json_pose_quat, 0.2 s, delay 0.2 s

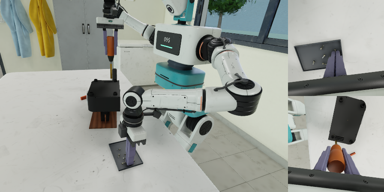R 386 -160 1087, 0 0 -100, 97 -26 0, 36. L 468 288 775, 4 0 -100, 7 100 0, 2. Base. Camera 676 717 1257, -46 -79 -41, -88 48 6
{"right": {"position": [0.386, -0.160, 1.087], "rotation": [0.001, -0.793, -0.609, -0.001], "gripper": 0.036}, "left": {"position": [0.468, 0.288, 0.775], "rotation": [0.018, 0.034, 0.999, 0.000], "gripper": 0.002}, "base": [0.000, 0.000, 0.000]}

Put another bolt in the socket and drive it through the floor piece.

{"right": {"position": [0.387, -0.160, 1.086], "rotation": [0.002, -0.793, -0.609, 0.001], "gripper": 0.000}, "left": {"position": [0.468, 0.288, 0.771], "rotation": [0.019, 0.034, 0.999, 0.000], "gripper": 0.000}}
